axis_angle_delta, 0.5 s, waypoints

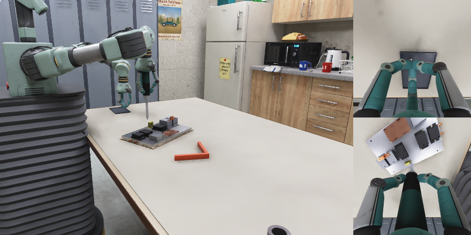R 476 -201 209, 2 3 -100, -84 54 0, 27, tips 0 -23 146, 19 10 146, -18 9 146. L 508 216 39, 0 0 -100, -87 -50 0, 0, tips 0 8 142, 5 -2 141, -5 -2 141. Base. Camera -12 -1334 421, 48 83 -27, 87 -50 1

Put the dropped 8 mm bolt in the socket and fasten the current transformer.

right position: 0.0 0.0 -3.7; rotation: 0.06 -1.00 -0.03 0.3; gripper: 1.2; thumb: -0.1 3.2 -1.9; index: -3.2 -2.0 -2.5; middle: 3.4 -2.5 -3.1
left position: 0.0 0.1 -2.0; rotation: 0.01 -0.05 -1.00 4.1; gripper: 0.6; thumb: 0.0 -1.3 -0.7; index: -1.7 0.9 -1.2; middle: 1.8 0.9 -1.2
base: 0.0 0.0 0.0
